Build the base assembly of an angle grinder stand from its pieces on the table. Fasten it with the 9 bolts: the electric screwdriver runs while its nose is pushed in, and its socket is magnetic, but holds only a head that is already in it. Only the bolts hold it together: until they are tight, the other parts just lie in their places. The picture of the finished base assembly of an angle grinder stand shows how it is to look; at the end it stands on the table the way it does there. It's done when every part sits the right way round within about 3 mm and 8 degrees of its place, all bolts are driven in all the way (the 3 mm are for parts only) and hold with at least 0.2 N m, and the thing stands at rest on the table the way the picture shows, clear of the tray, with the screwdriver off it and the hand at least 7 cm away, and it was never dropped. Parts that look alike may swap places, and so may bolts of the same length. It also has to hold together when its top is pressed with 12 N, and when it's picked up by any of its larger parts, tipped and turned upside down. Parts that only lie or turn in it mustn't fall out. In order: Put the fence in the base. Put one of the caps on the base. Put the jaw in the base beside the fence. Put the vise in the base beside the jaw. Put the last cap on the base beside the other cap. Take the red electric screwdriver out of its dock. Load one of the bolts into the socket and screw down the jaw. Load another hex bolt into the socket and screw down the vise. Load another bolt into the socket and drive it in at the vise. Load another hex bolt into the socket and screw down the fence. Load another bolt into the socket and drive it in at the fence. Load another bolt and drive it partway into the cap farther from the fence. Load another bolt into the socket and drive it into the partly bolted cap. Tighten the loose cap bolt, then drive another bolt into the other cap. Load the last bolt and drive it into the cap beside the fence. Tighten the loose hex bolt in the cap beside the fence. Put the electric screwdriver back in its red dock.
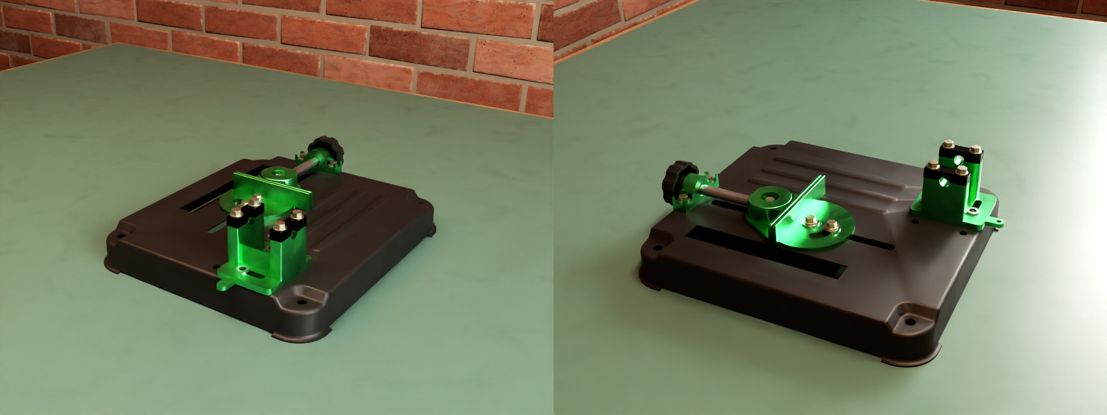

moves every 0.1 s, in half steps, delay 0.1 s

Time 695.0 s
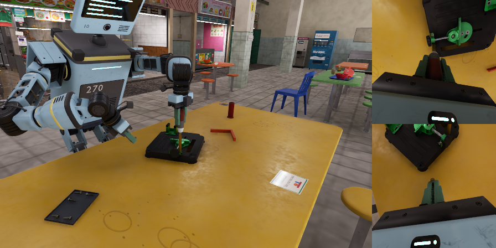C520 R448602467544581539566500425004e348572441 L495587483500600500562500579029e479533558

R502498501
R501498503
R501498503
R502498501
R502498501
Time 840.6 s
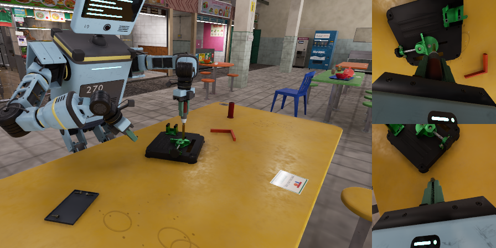C520 R449601468544581539567500425004e349573442 L499590519500600500562500579030e499533596

R500500500
hold
hold
hold
hold
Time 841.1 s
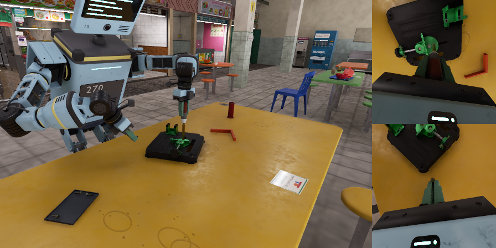C520 R449601468544581539567500425004e349573442 L499590519500600500562500579030e499533596

hold
hold
hold
hold
hold
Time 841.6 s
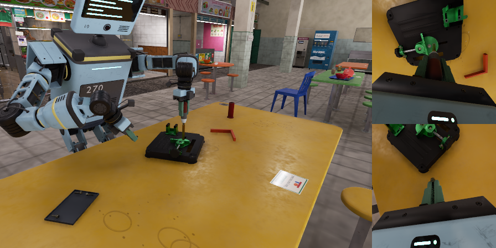C520 R449601468544581539567500425004e350573442 L499590519500600500562500579030e499533596

hold
hold
hold
hold
hold
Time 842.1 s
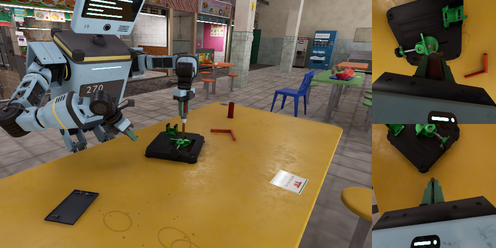C520 R449601468544581539567500425004e350573442 L499590519500600500562500578030e499533596

hold
hold
hold
hold
hold
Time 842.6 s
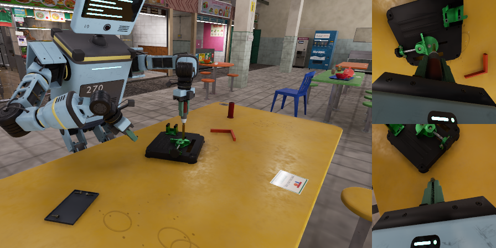C520 R449601468544581539567500425004e350573442 L499590519500600500562500579030e499533596

hold
hold
hold
hold
hold
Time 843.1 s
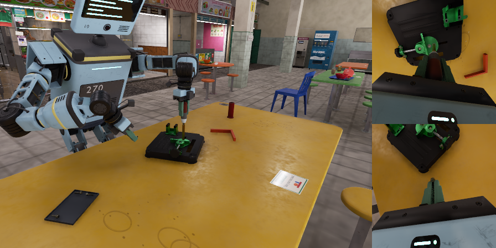C520 R449601468544581539567500425004e350573442 L499590519500600500562500578030e499533596

hold
hold
hold
hold
hold
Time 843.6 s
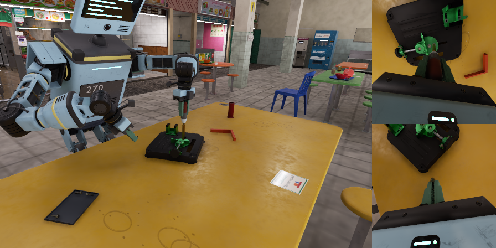C520 R449601468544581539567500425004e350573442 L499590519500600500562500578030e499533596

hold
hold
hold
hold
hold
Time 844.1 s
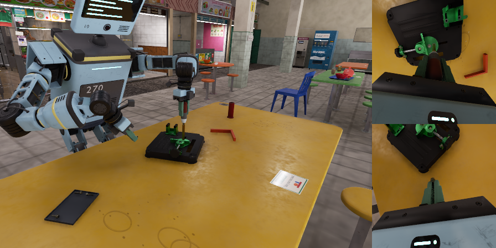C520 R449601468544581539567500425004e350573442 L499590519500600500562500579030e499533596

hold
hold
hold
hold
hold
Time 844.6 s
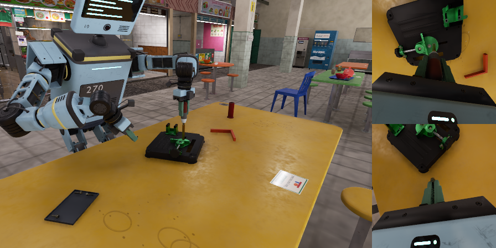C520 R449601468544581539567500425004e350573442 L499590519500600500562500578030e499533596

hold
hold
hold
hold
hold
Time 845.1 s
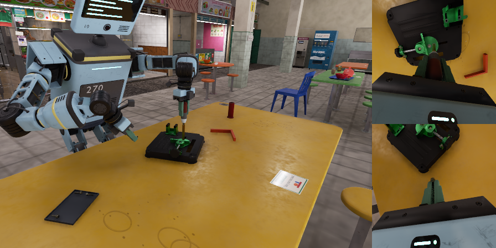C520 R449601468544581539567500425004e350573442 L499590519500600500562500578030e499533596

hold
hold
hold
hold
hold
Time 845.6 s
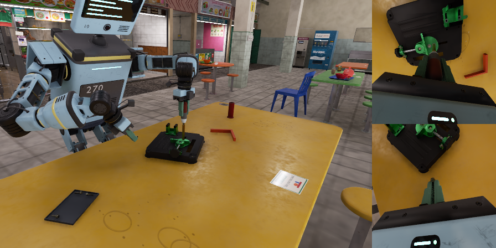C520 R449601468544581539567500425004e350573442 L499590519500600500562500578030e499533596

hold
hold
hold
hold
hold
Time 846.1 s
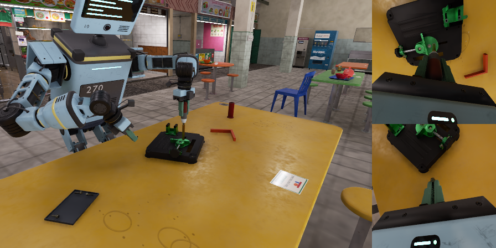C520 R449601468544581539567500425004e350573442 L499590519500600500562500578030e499533596

L500496500
L500490500
L500484500
L498476499
L497470498499502502500
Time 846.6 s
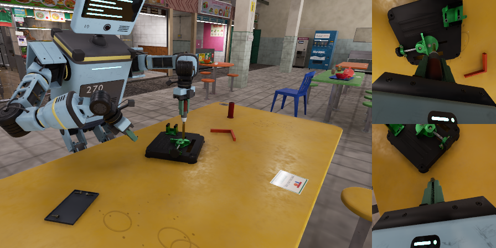C520 R449601468544581539567500425004e350573442 L499587518500600500562500579030e499532596

L494464494497506505500
L487460487492512509500
L476462475484520513500e499490502
L465468462476528518500
L457474452468536522500
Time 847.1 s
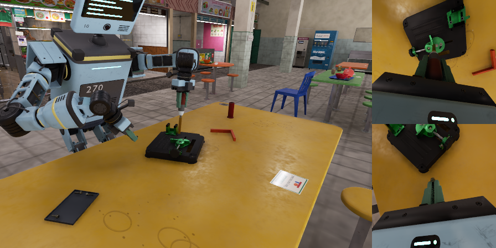C520 R449601468544581539567500425004e349573442 L493577513489599489573516567030e499530596

L451480448465540524500
L448478444460540524500
L448478441457540522500
L449480442456538519500e498538489
L452484446458532516500
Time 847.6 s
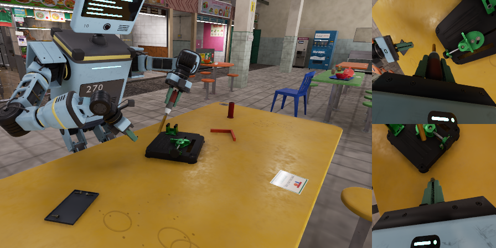C520 R449601468544581539567500425004e349573442 L480571497460584463584550523030e499540593

L456490454462526513500
L464494464472518510500
L472504474482512505500
L481508482492506502500
L488512489
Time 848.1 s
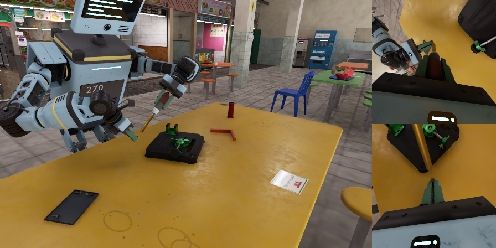C520 R449601468544581539567500425004e350573442 L471571488448571453581558498030e497548589

L493506496499500502500
L498502499
L500500500
hold
hold
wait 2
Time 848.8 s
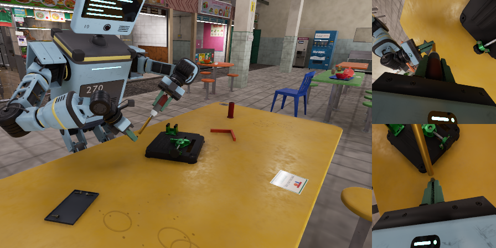C520 R449601468544581539567500425004e350573442 L470572487448571453581558498030e497549589

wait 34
R502498501
R502496504
R502494504
R502490504
R504490505
R505492503 L500498500502498501500
